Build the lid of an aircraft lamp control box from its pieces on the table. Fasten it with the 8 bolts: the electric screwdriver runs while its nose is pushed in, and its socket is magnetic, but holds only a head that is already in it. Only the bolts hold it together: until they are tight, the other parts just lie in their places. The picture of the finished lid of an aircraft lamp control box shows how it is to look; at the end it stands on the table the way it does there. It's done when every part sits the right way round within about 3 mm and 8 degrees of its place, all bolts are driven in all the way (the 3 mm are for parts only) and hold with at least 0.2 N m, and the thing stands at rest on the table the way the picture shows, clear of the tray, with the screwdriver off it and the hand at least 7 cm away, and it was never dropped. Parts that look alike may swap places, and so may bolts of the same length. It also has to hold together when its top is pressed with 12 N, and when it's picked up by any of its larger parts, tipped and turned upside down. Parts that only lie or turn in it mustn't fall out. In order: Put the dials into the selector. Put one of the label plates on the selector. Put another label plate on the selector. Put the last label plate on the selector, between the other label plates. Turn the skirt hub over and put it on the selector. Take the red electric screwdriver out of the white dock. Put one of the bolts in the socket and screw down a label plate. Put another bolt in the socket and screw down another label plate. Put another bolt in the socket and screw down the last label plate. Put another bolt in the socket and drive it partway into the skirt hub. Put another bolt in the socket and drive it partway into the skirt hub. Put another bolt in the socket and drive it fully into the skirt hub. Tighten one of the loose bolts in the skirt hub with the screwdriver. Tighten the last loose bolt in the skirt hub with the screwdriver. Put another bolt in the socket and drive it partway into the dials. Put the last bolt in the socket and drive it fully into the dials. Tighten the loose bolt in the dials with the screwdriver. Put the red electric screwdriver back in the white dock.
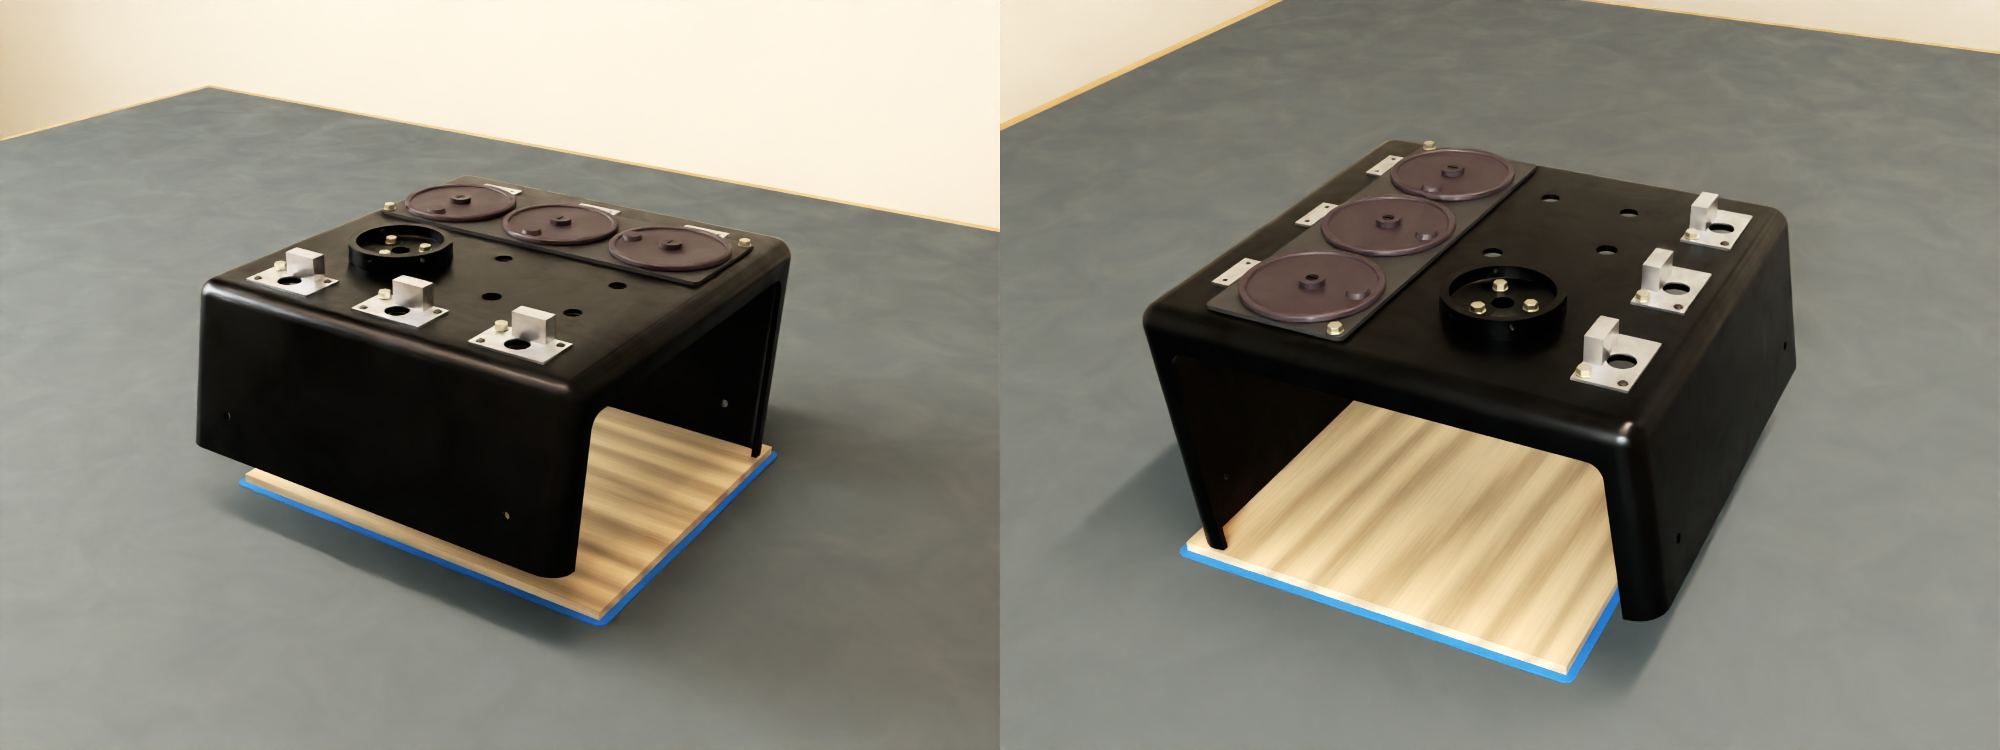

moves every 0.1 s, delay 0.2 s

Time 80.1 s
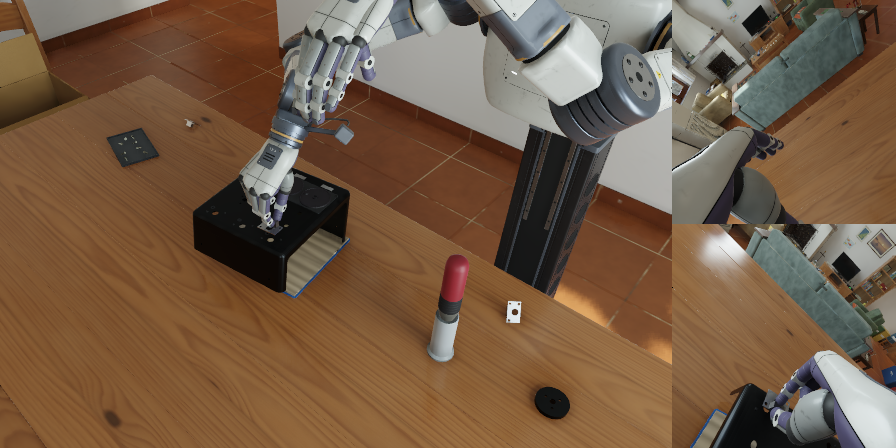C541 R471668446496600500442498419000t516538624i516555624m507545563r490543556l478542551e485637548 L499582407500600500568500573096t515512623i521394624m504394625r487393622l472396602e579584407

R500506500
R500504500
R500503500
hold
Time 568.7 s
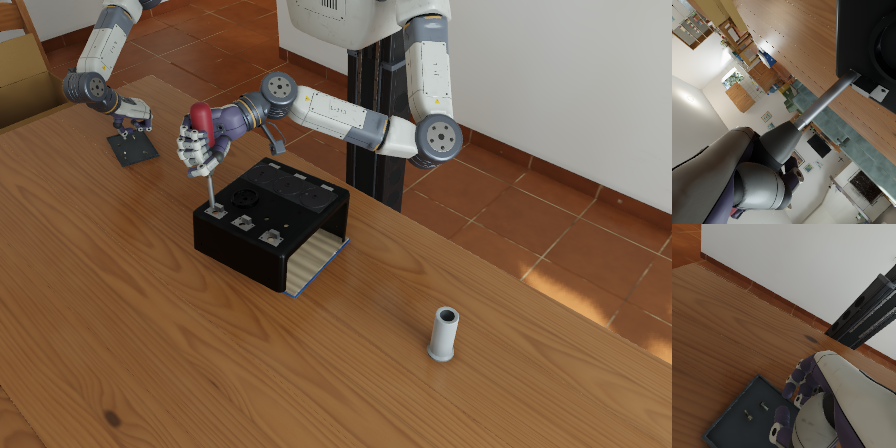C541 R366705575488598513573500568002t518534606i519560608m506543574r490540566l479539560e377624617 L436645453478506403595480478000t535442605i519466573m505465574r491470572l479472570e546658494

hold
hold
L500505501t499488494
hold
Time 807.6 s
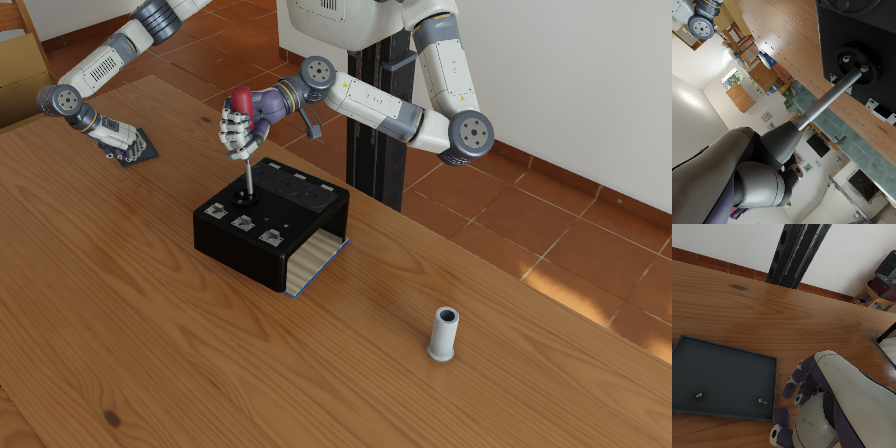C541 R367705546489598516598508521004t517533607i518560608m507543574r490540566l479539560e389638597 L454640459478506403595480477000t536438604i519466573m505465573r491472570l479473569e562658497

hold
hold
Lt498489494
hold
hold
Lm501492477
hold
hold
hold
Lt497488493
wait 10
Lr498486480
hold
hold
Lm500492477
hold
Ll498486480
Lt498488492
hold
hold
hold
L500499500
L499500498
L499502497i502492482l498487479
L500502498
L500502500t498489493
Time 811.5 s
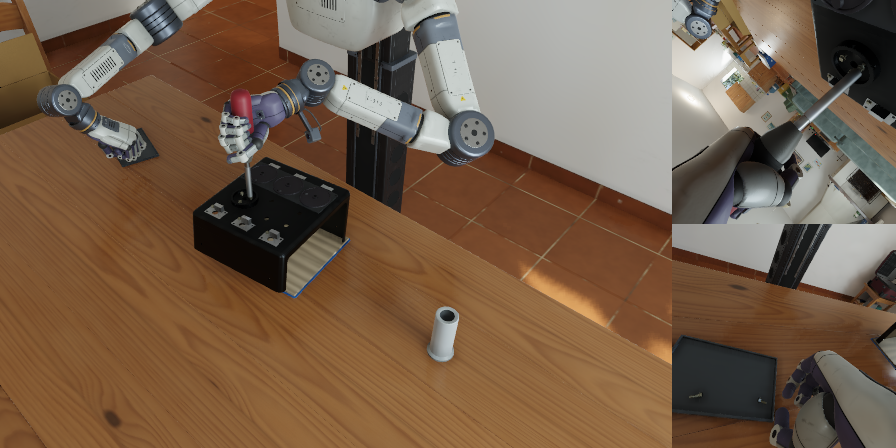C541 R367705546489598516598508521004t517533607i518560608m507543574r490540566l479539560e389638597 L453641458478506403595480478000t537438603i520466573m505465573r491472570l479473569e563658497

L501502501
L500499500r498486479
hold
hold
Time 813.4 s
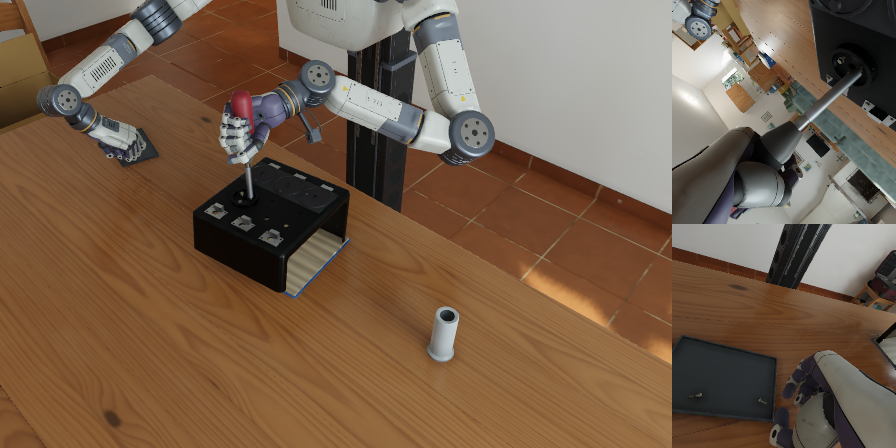C541 R367705546489598516598508521004t517533607i518560608m507543574r490540566l479539560e389638597 L454642458478506403595480477000t536438604i519466573m506465574r492472570l479473569e563658497

hold
L499500500
hold
Lr498486479
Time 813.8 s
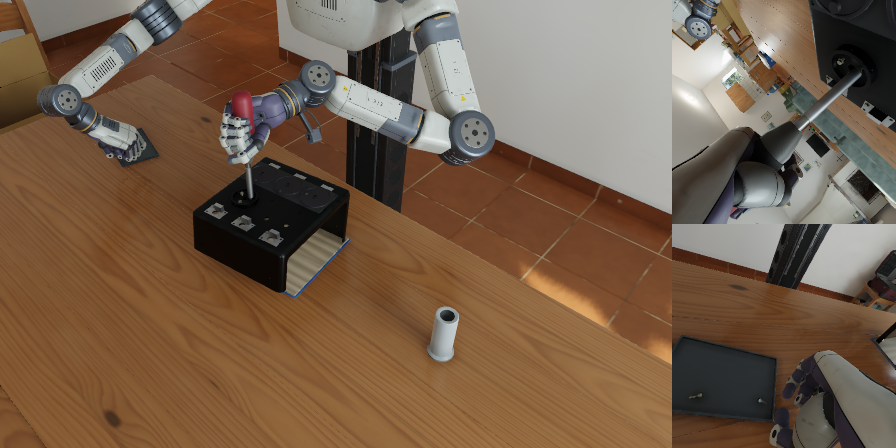C541 R367705547489598516598508521004t517533607i518560608m507543574r490540566l479539560e389638597 L454642458478506403595480478000t536438604i519466573m505465574r492472570l479473569e563659497

L500500499
L501500499
hold
L501499500
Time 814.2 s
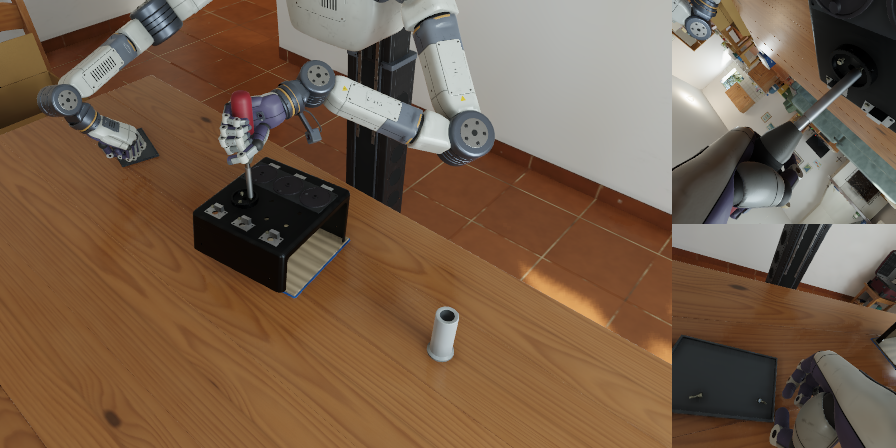C541 R367705547489598516598508521004t517533607i518560608m507543574r490540566l479539560e389638597 L453642458478507403595480477000t536438604i519466573m505465573r491472570l479473569e563658497

L502498501
L502499501
L501500502
L499500502
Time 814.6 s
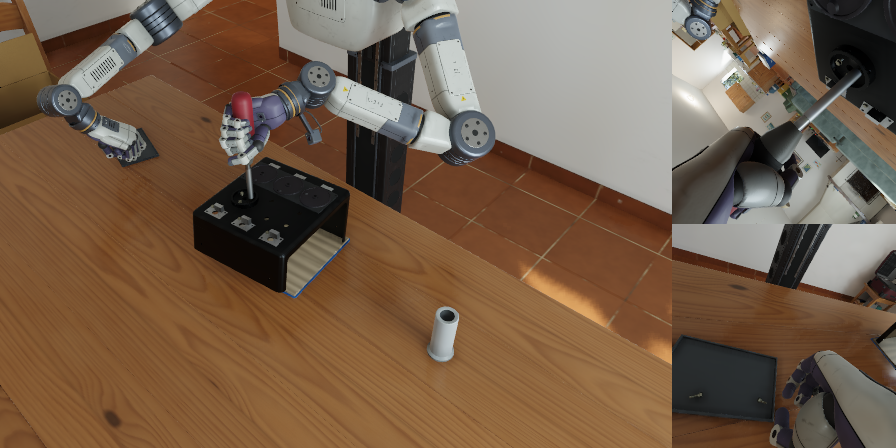C541 R367705546489598516598508521004t517533607i518560608m507543574r490540566l479539560e389638597 L454642458478507403595480477000t536438604i519466573m505465574r491472570l479473569e563659497

L499501501
L498502501
L498501500
L499501499m501492477
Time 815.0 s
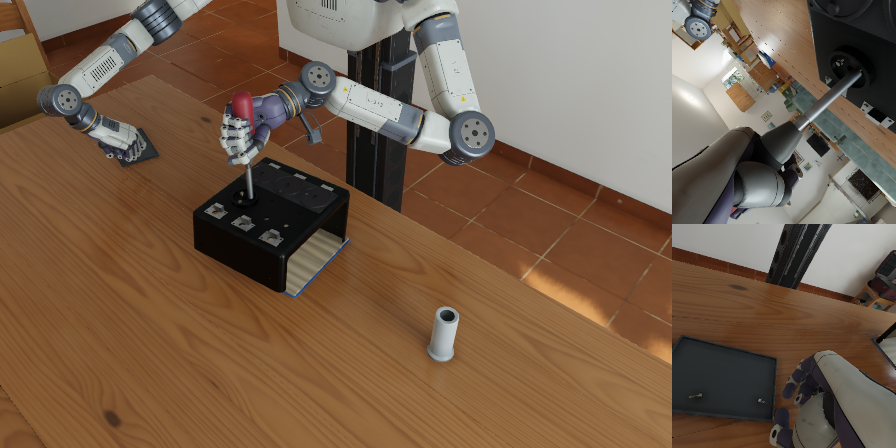C541 R367705546489598516598508521004t517533607i518560608m507543574r490540566l479539560e389638596 L454642458478506403595480478000t536438604i519466573m505465573r491472570l479473569e563659498

L500501498l498487478
hold
L501500499
L502499499
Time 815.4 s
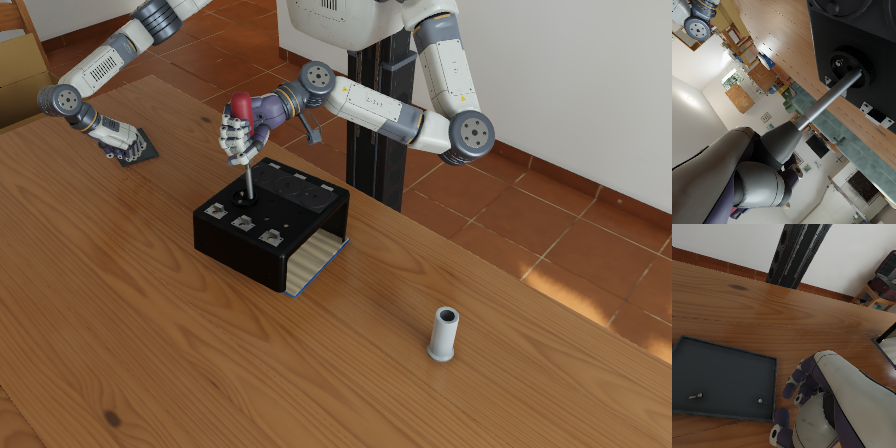C541 R367705547489598516598508521004t517533607i518560608m507543574r490540566l479539560e389638597 L453643458478507403595479477000t536438604i519466573m505465573r491472570l479473569e563658497

L502499500
L502499501
hold
hold
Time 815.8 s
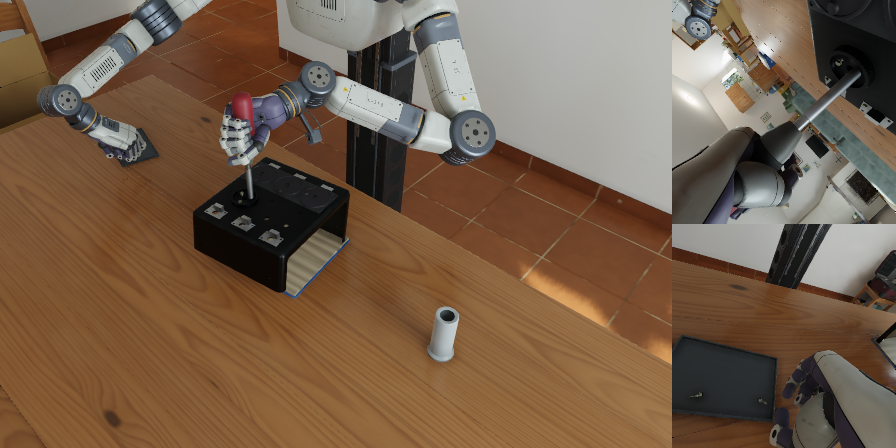C541 R367705547489598516598508521004t517533607i518560608m507543574r490540566l479539560e389638597 L454643458478507403595480477000t536438604i519466573m506465573r491472570l479473569e563658497

Li502491483
hold
hold
Ll498486479
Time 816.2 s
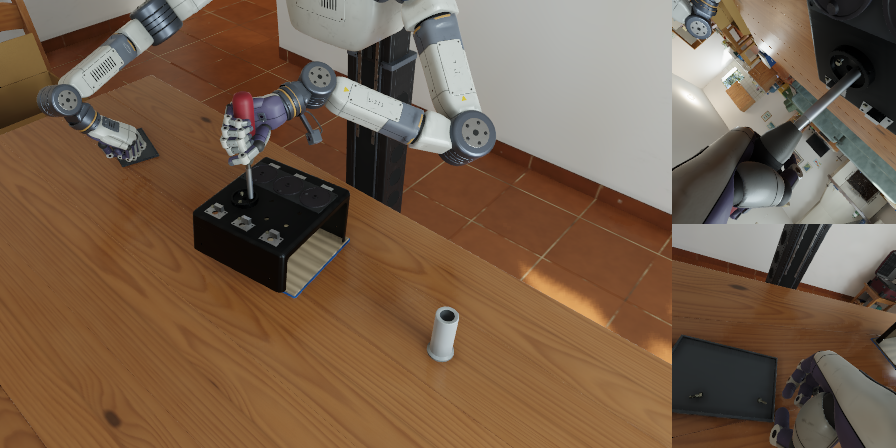C541 R367705546489598516598508521004t517533607i518560608m507543574r490540566l479539560e389638597 L454642458479507403595480478000t536438604i519466573m506465573r491472570l479473569e564659498

hold
hold
hold
hold
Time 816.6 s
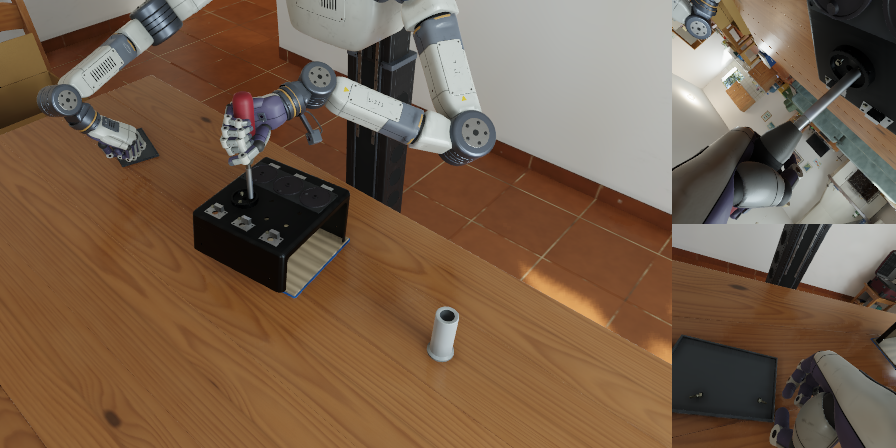C541 R367705546489598516598508521004t517533607i518560608m507543574r490540566l479539560e389638597 L454642458479507403595480478000t536438604i520466573m506465573r491472570l480473569e564659498

hold
hold
hold
L500501500m500492477
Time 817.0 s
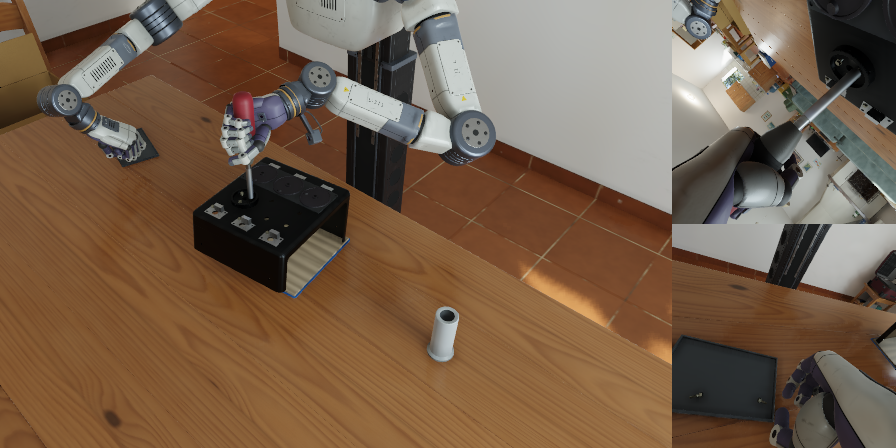C541 R367705546489598516598508521004t517533607i518560608m507543574r490540566l479539560e389638597 L454642458479507403596480478000t537438604i520466573m506465573r491472570l480473569e564659498

L499503500
L499505500
L499505500i501491483
L499505500
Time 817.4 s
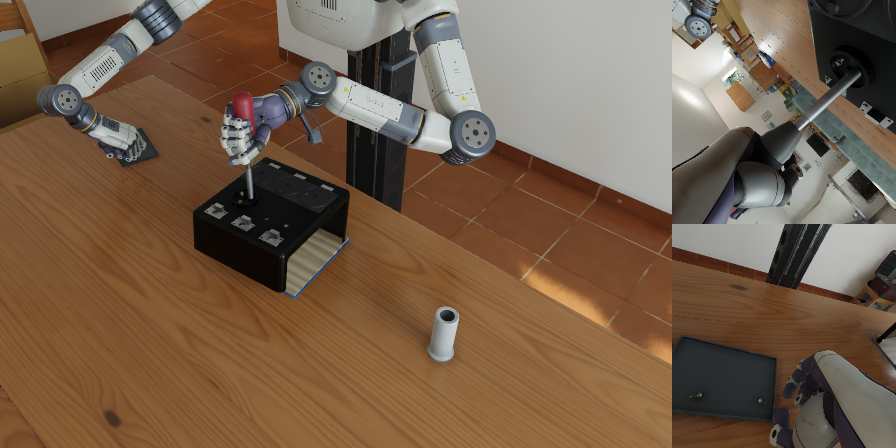C541 R367705547489598516598508521004t517533607i518560608m507543574r490540566l479539560e389638596 L454643458479507403595480478000t536438604i520466573m505465573r491472570l480473569e563659498

hold
L500505500
hold
L500505500
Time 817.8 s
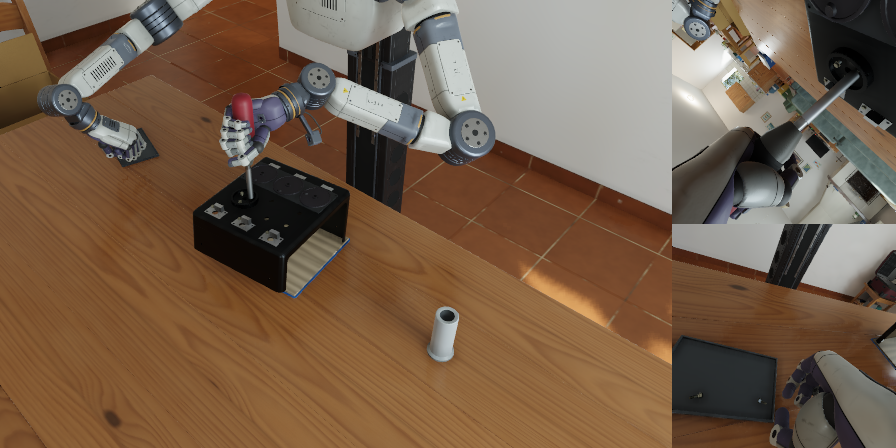C541 R367705547489598516598508521004t517533607i518560608m507543574r490540566l479539560e389638596 L454643458478507403595480477000t536438604i519466573m505465573r491472570l479473569e563659498

L500505500
hold
L500505500
hold
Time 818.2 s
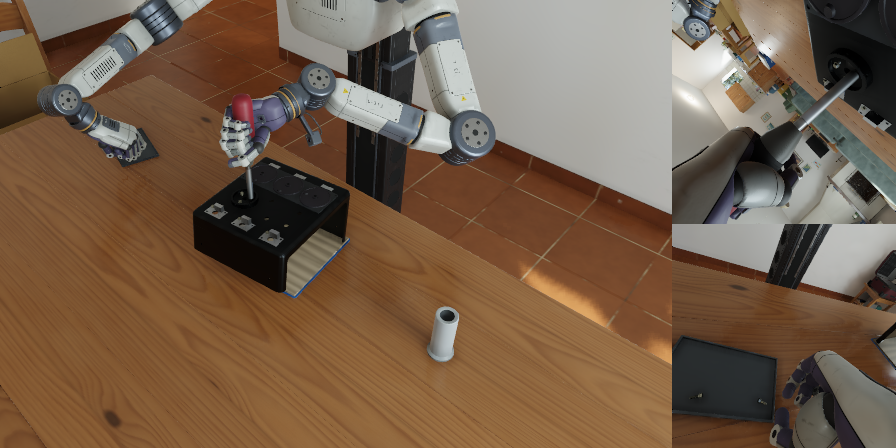C541 R367705547489598516598508521004t517533607i518560608m507543574r490540566l479539560e389638596 L454644458478507403595480477000t536438604i519466573m505465573r491472570l479473569e563659498

L500506501
Lm501492477
hold
Ll498486480
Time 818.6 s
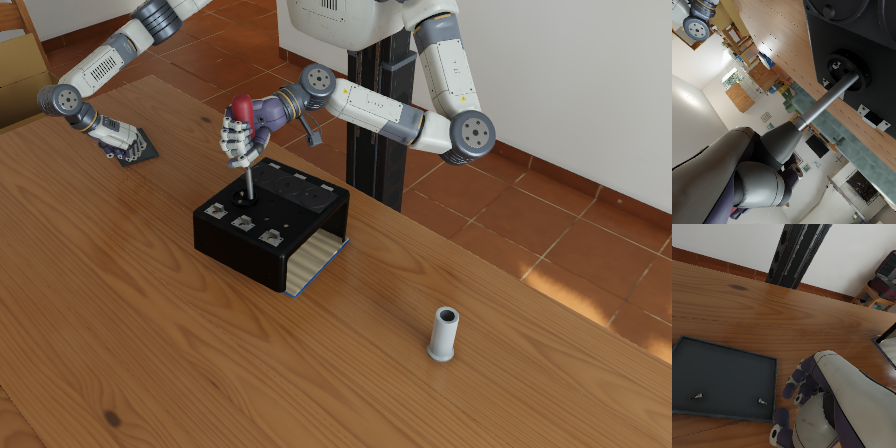C541 R367705547489598516598508521004t517533607i518560608m507543574r490540566l479539560e389638596 L454644458478507403595480477000t536438604i519466573m505465573r491472570l479473569e563659498

hold
L500506500
Lt497489494
hold
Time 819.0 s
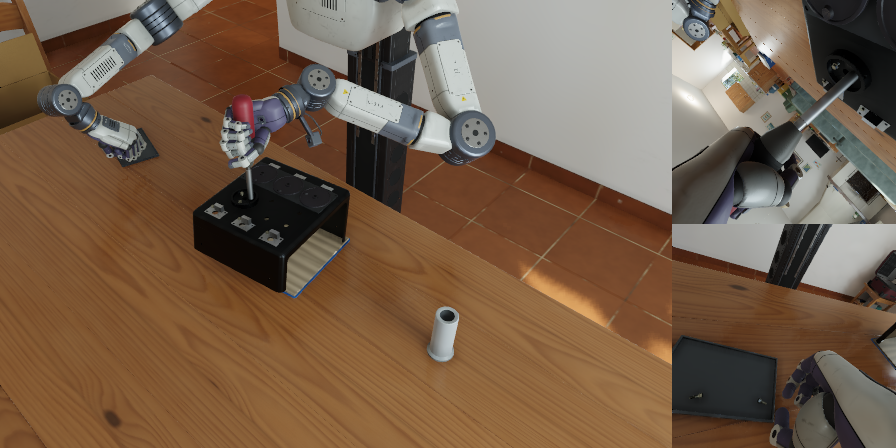C541 R367705547489598516598508521004t517533607i518560608m507543574r490540566l479539560e389638596 L454644458478507403595480477000t536438604i519466573m505465573r491472570l479473569e563659498

hold
hold
L500506501i502491483
Lt498488493
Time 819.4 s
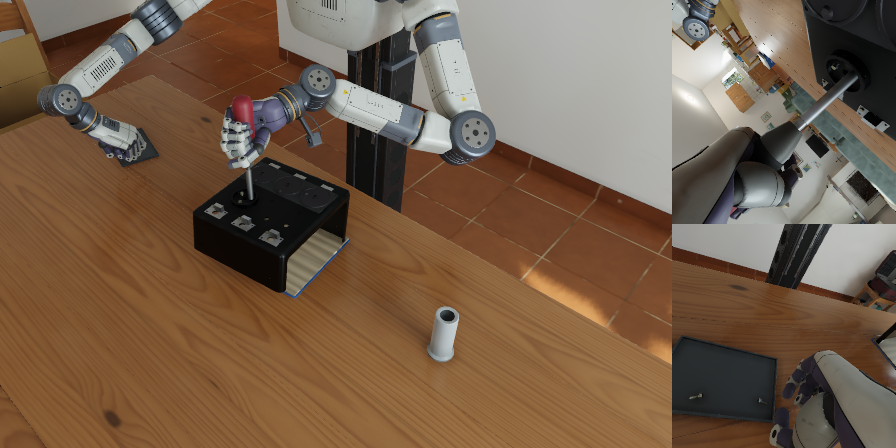C541 R367705547489598516598508521004t517533607i518560608m507543574r490540566l479539560e389638597 L454644458478507403595480477000t536438604i519466573m505465573r491472570l479473569e564659498

hold
hold
Ll497487479
hold
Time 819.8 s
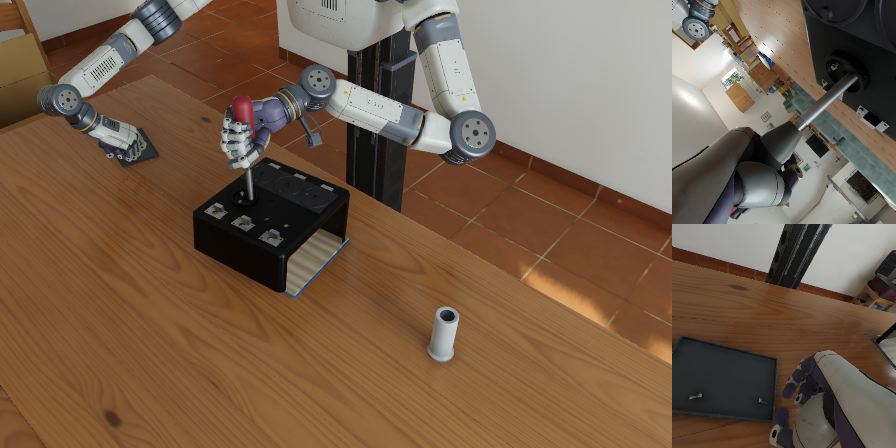C541 R367705547489598516598508521004t517533607i518560608m507543574r490540566l479539560e389638597 L454644458478507403595480477000t536438604i520466573m505465573r491472570l479473569e564659498

Lt497488492
hold
Ll498486480
hold
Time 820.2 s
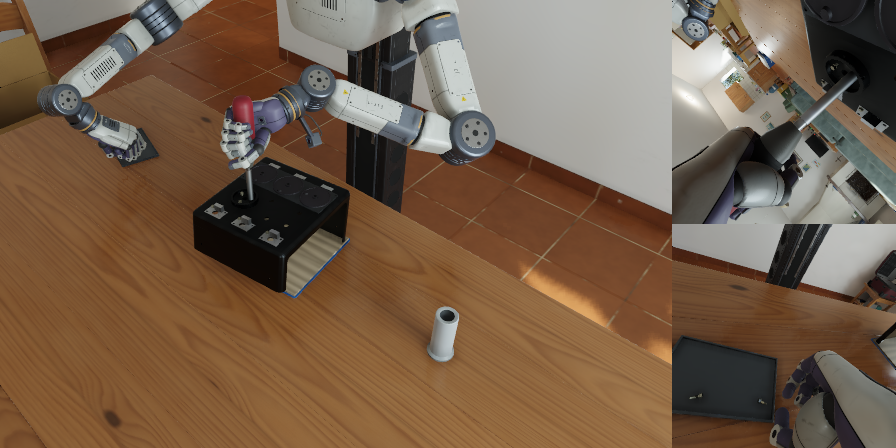C541 R367705547489598516598508521004t517533607i518560608m507543574r490540566l479539560e389638597 L454644458479507403595480478000t536438604i520466573m505465573r491472570l479473569e563659498

hold
hold
hold
L500504500
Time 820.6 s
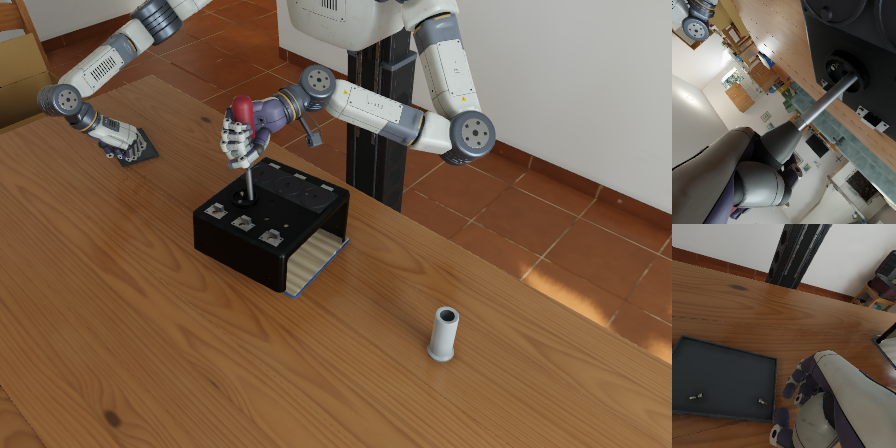C541 R367705547489598516598508521004t517533607i518560608m507543574r490540566l479539560e389638597 L454644458479507403595480478000t536438603i520466573m505465573r491472570l479473569e564659498

L500500500t498489493l498486479
L500497501
L500497501
L500497501
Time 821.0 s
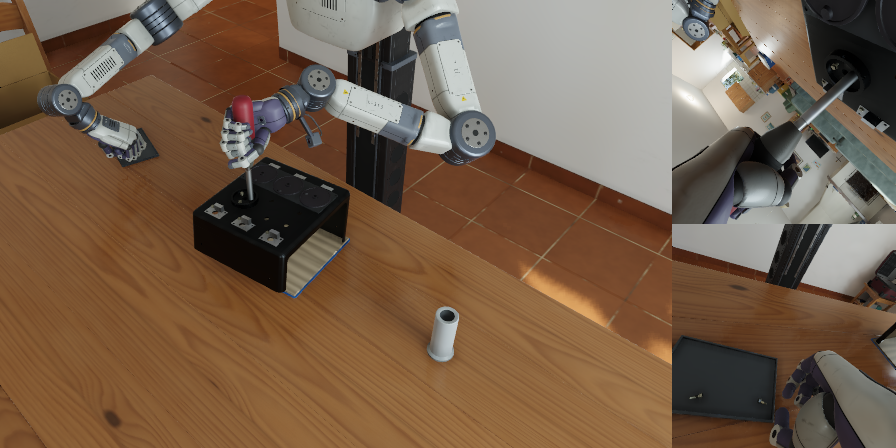C541 R367705547489598516598508521004t517533607i518560608m507543574r490540566l479539560e389638597 L454644458478507403595480477000t536438603i520465573m505465573r491472570l479473569e563659498

L500495501
L500493501
L499492501
L499495502
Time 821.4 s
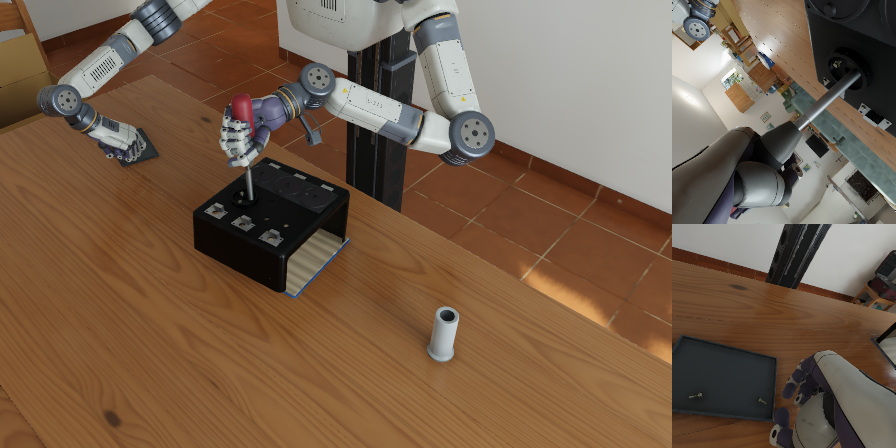C541 R367705546489598516598508521004t517533607i518560608m507543574r490540566l479539560e389638597 L453643458479507403595480478000t537438603i520465573m506465573r491472570l480473569e563659498

L499497502
L499498502
hold
hold
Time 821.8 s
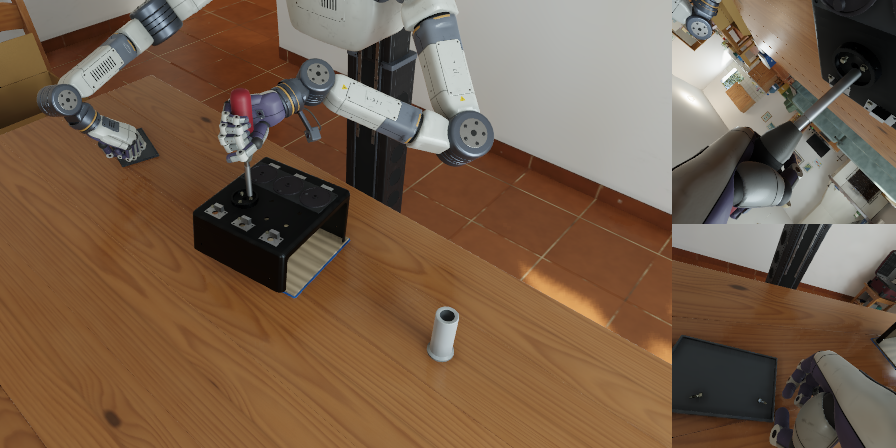C541 R367705546489598516598508521004t517533607i518560608m507543574r490540566l479539560e389638597 L453641459478506403595480478000t537438603i520465573m506465573r491472570l480473569e562658497

hold
hold
hold
hold
hold
Lm500492477
hold
hold
hold
hold
Li501491482
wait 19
Lm501492477
hold
hold
hold
hold
hold
hold
hold
L500498501
L497494503
L493489505
L490489508
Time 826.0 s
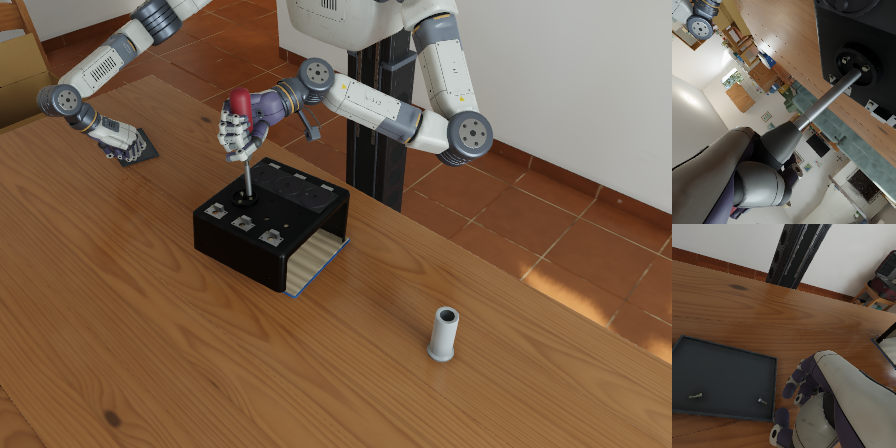C541 R367705546489598516598508521004t517533607i518560608m507543574r490540566l479539560e389638597 L453641459478506403595480478000t536438603i519466573m506465573r491472570l479473569e562658497

L489494509
L492501507
L497506503i502491483m500492477
L500507501l498487479
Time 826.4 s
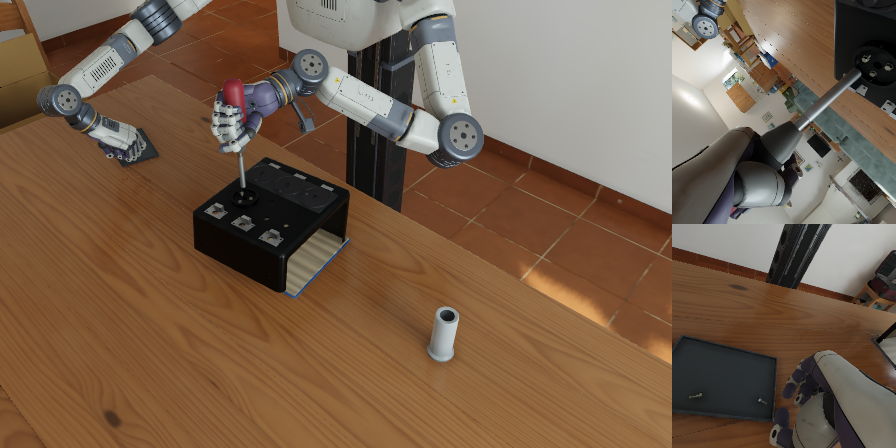C541 R367705546489598516598508521004t517533607i518560608m507543574r490540566l479539560e389638597 L449637462478506403595480477000t536438603i519466573m506465573r491472570l479473569e556659496

L501504500
Lt497490494m500488479r498485482
hold
Li502492482m499487481
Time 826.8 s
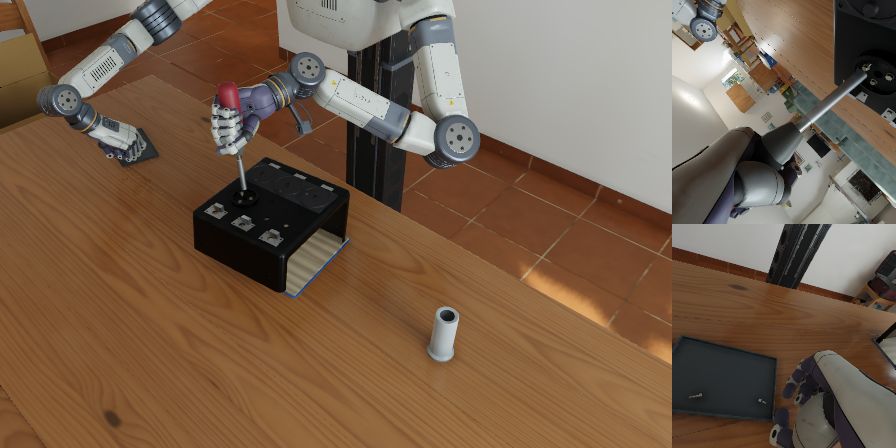C541 R367705546489598516598508521004t517533607i518560608m507543574r490540566l479539560e389638596 L449640462478506403595480478000t536436602i520465573m506469570r491473567l479472568e556661497

Lm499487480
Lm499487481r498485483
hold
Ll498488479
Lm499487482r498485484
hold
Lm499487483
Li502492481r499484484
hold
Lm500487483r498484485l499488479
Lm500487484
hold
Lr498484485
Lm499487484
Lm499487485r498484486l499488478
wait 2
Lm499487485
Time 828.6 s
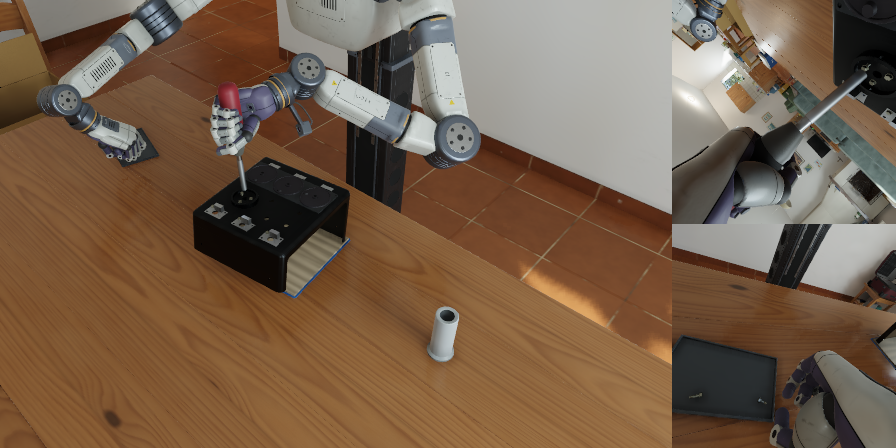C541 R367705546489598516598508521004t517533607i518560608m507543574r490540566l479539560e389638597 L449640462478506403595480478000t536436603i520465573m505469571r491472568l479472568e556661497

Lt498490494
Lm499486486
Li502493480l498488478
hold
hold
Lr498484486
hold
Lm500486486
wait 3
Lt497490493l499488477
Lm500486487
Li501493479
hold
hold
Li502493479
Lm499487487
hold
L498500500
L496501499
L495502499
L497503499r498484486
